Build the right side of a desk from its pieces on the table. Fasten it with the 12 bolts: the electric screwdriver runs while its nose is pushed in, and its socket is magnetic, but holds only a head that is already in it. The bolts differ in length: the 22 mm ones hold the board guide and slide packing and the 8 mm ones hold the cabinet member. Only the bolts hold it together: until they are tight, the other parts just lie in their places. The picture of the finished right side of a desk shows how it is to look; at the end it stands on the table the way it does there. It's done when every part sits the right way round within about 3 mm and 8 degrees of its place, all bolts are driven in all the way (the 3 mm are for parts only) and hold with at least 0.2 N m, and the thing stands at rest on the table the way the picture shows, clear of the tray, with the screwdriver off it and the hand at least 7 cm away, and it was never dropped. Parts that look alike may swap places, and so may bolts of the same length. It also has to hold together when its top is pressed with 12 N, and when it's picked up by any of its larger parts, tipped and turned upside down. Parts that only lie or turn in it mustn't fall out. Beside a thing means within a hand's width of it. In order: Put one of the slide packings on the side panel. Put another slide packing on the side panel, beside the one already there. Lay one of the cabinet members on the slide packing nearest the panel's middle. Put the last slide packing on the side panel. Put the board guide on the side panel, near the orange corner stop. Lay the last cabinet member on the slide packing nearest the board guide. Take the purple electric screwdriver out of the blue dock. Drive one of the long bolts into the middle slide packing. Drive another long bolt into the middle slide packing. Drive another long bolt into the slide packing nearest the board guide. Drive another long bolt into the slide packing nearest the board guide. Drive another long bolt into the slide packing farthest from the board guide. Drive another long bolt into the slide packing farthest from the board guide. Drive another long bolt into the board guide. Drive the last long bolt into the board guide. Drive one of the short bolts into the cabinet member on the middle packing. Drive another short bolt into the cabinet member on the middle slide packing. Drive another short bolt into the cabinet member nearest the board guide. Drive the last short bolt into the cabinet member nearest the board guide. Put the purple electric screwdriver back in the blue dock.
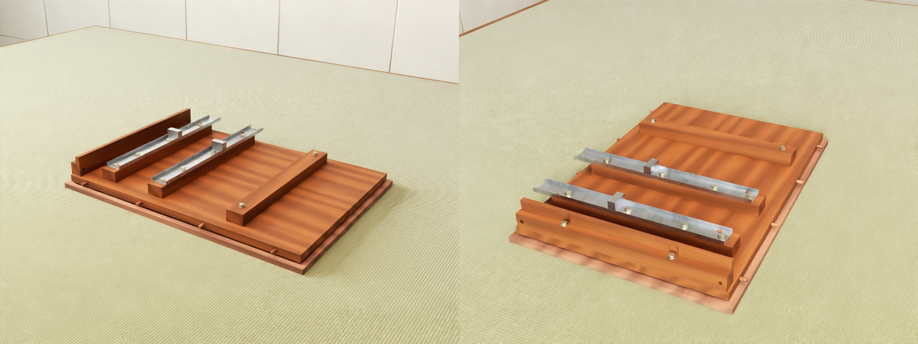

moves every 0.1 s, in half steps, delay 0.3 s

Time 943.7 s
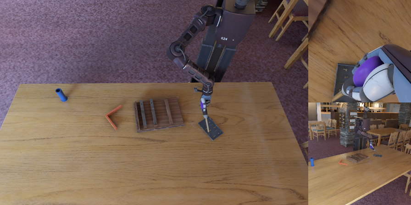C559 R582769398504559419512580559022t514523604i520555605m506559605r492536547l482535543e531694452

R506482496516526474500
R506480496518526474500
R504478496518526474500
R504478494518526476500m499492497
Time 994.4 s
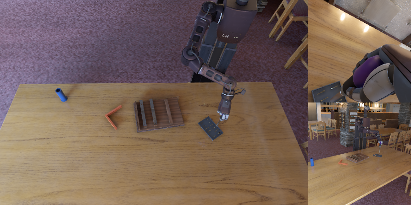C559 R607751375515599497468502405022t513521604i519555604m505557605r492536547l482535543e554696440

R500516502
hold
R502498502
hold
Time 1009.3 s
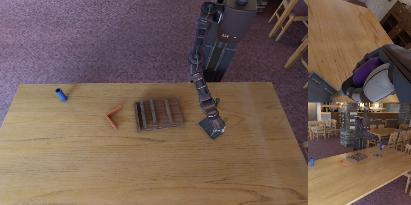C559 R596761364511599510565501424022t513521604i519555605m506557604r491536547l482535543e560699438

R500500496
R498498494
R498498494
R498498494
R500500496
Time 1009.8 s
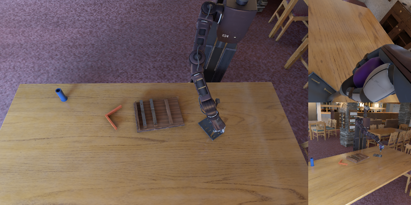C559 R596761363511599511565501424022t513521604i519555605m506557604r491536547l482535543e562699438

hold
hold
hold
Rt498515496
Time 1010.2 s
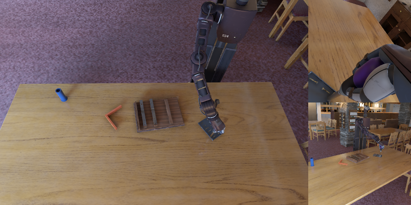C559 R595761362511599511565501424022t513521604i519555605m506557604r491536547l482535543e564699437

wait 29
Rt497515496
hold
hold
hold
hold
hold
R500498500
R500496500
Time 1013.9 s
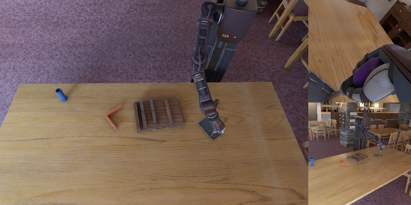C559 R595761362511599511565501424022t513521604i519555605m506557604r491536547l482535543e564699437

Ri500494498
R502494500
R502490500
R504488500498500502500t498515496
R506488500496500502500t500515496i499495499
R510486498496500504500t502515496i499496499
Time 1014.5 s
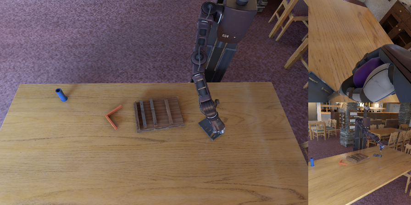C559 R595760362511599511565501424022t512521604i520554604m506557604r491536547l482535543e563699437

R512486498494500506500
R512488498494500506500t502515496
R508494500494500504500
R506494500t502515496
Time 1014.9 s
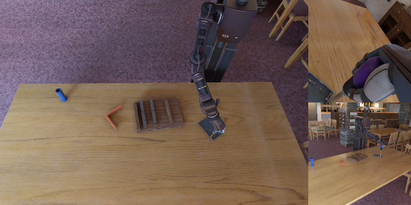C559 R595759361509599509565501424022t511521604i520554604m506557604r491536547l482535543e562697437

Ri499495498
hold
Rt502515496
hold
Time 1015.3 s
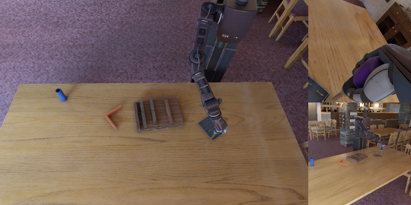C559 R597758361507600506565500424022t511521604i520554604m506557604r491536547l482535543e561697438

hold
Rt502515496
hold
hold
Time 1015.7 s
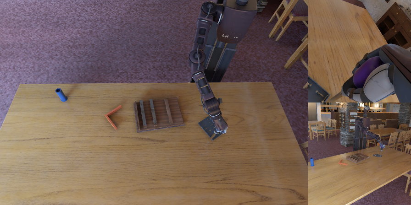C559 R597758361507600506565500424022t512521604i520554604m506557604r491536547l482535543e561697438

Rt502516496
hold
hold
Rt502515496
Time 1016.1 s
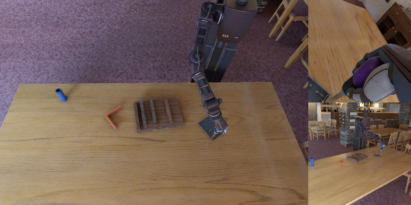C559 R597758361507600506565500424022t512521604i520554604m506557604r491536547l482535543e561697438

hold
hold
hold
hold
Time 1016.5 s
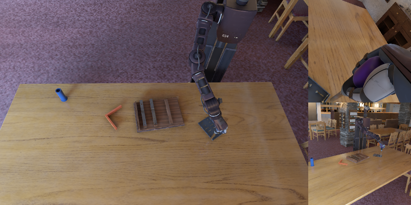C559 R597758361507600506565500424022t513521604i520554604m506557604r492536547l482535543e561697438

hold
Rt502515496
hold
hold
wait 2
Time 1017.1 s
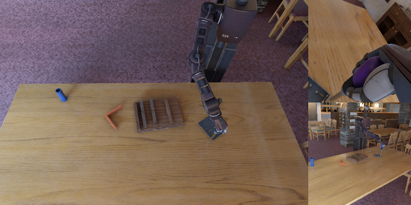C559 R597758361507600506565500424022t513521604i520554604m506557604r492536547l482535543e561697438

hold
hold
hold
hold
Rt501515496
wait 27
Rt500515496
hold
hold
Rt501515496
hold
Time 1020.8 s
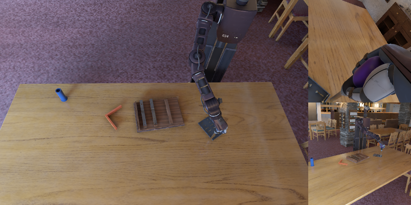C559 R597758361507600506565500424022t513521604i520554604m506557604r492536547l482535543e561697438

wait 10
Rt502515496
hold
hold
hold
hold
hold
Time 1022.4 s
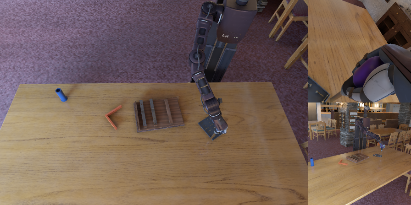C559 R597758361507600506565500424022t513521604i520554604m506557604r492536547l482535543e561697438

hold
Rt501515496
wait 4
R500496504498496500500
R498496508496492498500
R494498512494486496500
R492498516492480496500
R490498520490472496500
R490498524486468496500
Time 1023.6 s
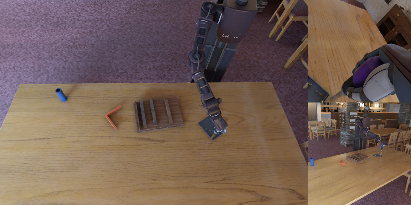C559 R596758361507600504567498426022t513521604i520554604m506557604r492536547l482535543e559698438

R490500526484468496500e468512518
R492502530482468498500
R492502532480468500500
R495504536478466502500
